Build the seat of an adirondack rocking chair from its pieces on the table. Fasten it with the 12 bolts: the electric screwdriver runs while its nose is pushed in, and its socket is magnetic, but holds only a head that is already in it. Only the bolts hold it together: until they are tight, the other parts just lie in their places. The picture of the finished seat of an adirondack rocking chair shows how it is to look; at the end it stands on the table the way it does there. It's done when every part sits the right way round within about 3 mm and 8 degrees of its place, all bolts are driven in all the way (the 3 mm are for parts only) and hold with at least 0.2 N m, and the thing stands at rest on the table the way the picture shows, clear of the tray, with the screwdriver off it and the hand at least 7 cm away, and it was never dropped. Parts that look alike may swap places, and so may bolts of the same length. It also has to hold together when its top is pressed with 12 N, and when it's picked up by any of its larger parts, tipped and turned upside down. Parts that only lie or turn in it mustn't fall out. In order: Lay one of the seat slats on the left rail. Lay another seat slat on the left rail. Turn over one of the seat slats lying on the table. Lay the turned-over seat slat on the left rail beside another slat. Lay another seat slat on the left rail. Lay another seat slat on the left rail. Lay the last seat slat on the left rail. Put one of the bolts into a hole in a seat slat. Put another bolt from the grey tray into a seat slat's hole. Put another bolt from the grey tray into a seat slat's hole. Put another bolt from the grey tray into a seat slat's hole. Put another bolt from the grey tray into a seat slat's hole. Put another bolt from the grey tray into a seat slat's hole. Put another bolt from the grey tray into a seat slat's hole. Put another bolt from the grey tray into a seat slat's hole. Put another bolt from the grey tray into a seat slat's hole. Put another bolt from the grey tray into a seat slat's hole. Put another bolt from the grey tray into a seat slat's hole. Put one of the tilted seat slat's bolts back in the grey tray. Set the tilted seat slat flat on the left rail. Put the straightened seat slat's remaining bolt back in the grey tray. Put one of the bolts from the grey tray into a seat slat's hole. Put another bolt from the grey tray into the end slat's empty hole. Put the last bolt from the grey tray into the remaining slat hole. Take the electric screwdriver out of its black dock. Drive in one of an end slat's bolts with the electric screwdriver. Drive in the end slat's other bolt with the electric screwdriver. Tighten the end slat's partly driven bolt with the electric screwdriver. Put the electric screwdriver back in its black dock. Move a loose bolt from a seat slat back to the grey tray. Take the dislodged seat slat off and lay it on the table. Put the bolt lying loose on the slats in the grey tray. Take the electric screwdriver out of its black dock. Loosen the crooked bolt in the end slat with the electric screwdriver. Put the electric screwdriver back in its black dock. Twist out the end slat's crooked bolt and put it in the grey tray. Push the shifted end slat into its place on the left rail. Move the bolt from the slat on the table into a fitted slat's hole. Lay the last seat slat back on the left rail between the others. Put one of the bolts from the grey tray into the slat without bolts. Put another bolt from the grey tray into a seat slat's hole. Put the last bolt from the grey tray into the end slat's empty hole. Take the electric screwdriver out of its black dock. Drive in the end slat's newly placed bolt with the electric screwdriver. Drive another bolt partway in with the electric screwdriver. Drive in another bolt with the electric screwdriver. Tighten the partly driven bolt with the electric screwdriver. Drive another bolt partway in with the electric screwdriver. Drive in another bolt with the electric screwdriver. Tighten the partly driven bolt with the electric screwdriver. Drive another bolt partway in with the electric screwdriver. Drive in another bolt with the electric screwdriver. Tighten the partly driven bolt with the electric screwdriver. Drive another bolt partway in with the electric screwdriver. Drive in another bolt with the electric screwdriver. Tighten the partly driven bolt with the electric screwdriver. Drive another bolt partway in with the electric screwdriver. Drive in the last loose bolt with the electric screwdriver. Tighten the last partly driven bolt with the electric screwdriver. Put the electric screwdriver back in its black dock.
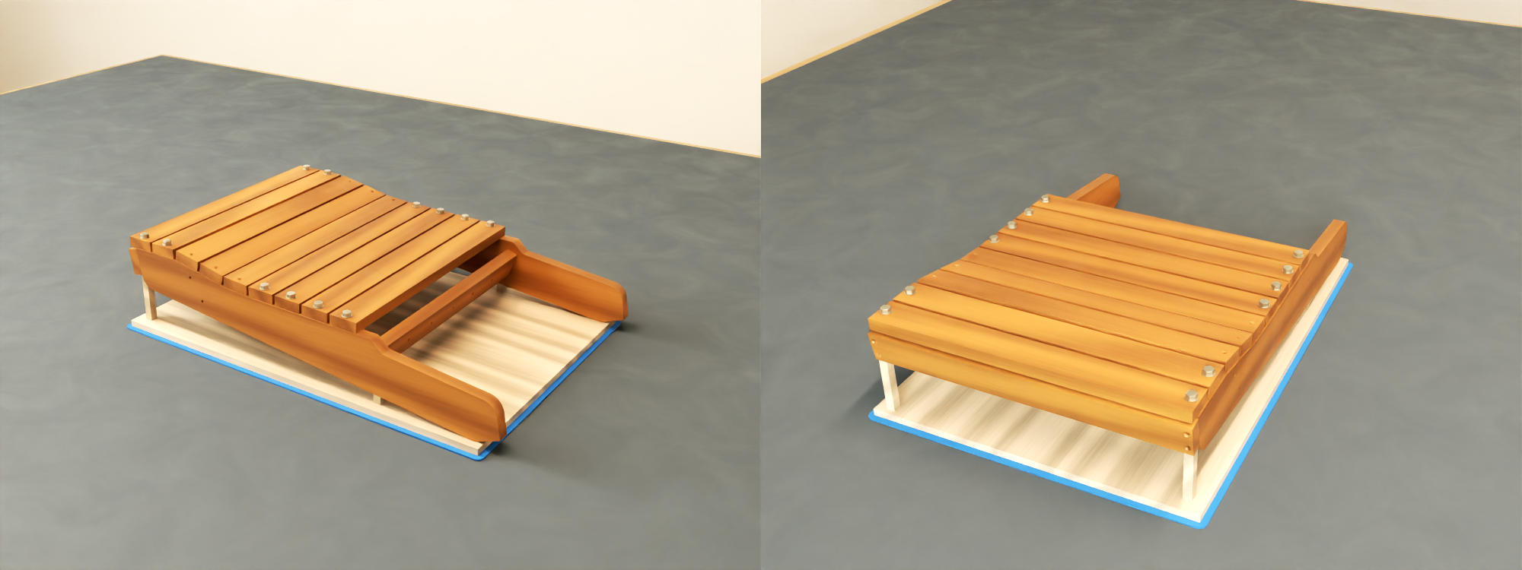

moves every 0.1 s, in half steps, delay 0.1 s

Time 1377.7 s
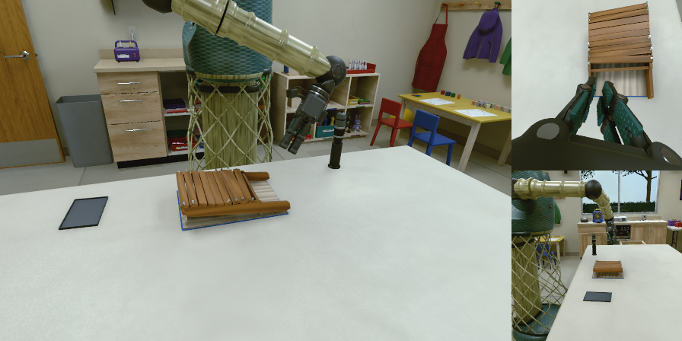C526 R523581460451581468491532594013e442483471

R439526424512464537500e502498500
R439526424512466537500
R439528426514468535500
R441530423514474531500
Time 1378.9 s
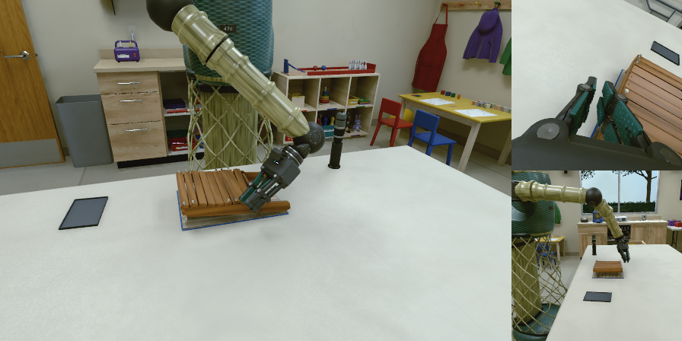C526 R498607428434562457445499583013e447494473

hold
hold
hold
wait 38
R500486500
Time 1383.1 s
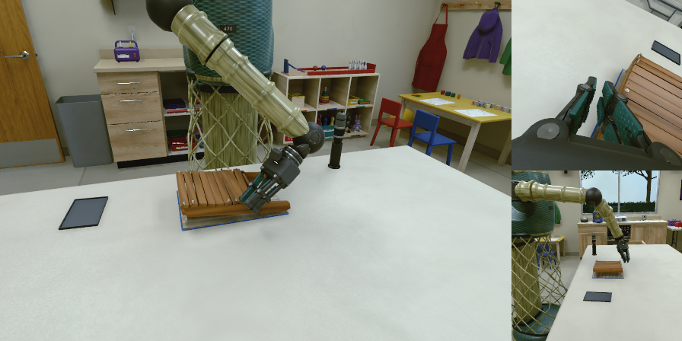C526 R498607429434562457445500583013e446494473

R500468500
R498454500498504494500
R494452498497508486500
R490462495496516474500
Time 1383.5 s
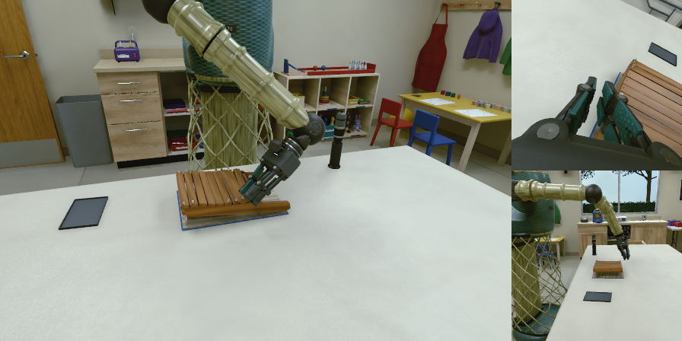C526 R498600429435563457446502584014e444490472

R486474495496524462500
R482484495497530456500
R480486493499534454500
R479490491501536454500
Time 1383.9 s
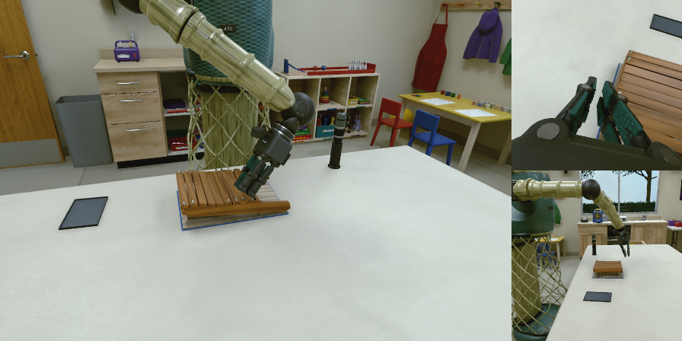C526 R495595427448579466466517592014e429484469

R477492491501536456500
R475496490503538458500
R475498492508540459500e402528508
R475502492509540459500
